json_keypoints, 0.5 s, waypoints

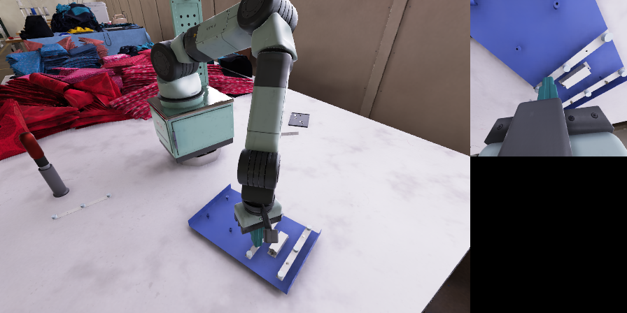R 504 -83 54, 0 0 -100, 22 98 0, 0. Camera 772 -308 553, -69 44 -58, 56 83 -3
{"arm": {"points": [504.4, -82.8, 174.2, 502.3, -92.3, 54.2, 506.6, -72.8, 54.2]}}

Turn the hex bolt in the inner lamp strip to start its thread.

{"arm": {"points": [504.8, -82.2, 176.4, 509.1, -90.9, 56.4, 500.2, -72.9, 56.5]}}
